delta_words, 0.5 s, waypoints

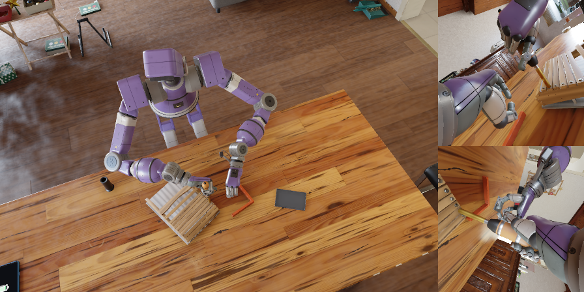R -133 1440 628, 46 37 -81, 86 5 51, 0, tips 66 96 78, 21 32 75, 5 28 62, -11 27 52. L -55 1531 690, -8 89 -45, 16 45 88, 2, tips 18 -34 106, 18 -60 107, 7 -43 74, -10 -40 66. Base. Camera 2397, -6 84 53, 100 7 0

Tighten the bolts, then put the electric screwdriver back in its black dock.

R down 4 tipaway 0t498500502i500500494m501502497r500502498 L right 0 open 1t500500500i500500500m500500500r500500500 B500500500
